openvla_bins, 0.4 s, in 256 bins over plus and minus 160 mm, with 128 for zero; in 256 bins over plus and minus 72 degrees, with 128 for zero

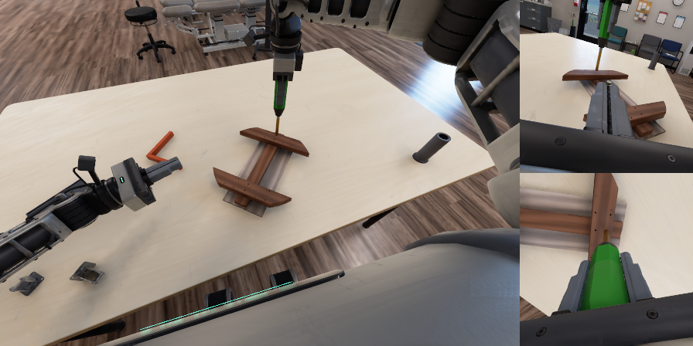R 57 -218 525, 1 58 82, 7 -81 58, 33. L -204 -23 446, 81 -48 33, 58 66 -47, 2. Base. Head -15 55. Camera 497, 0 -57 -82

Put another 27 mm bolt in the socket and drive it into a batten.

128 128 128 128 128 128 1 128 128 128 128 128 128 0 128 128 128 128 128
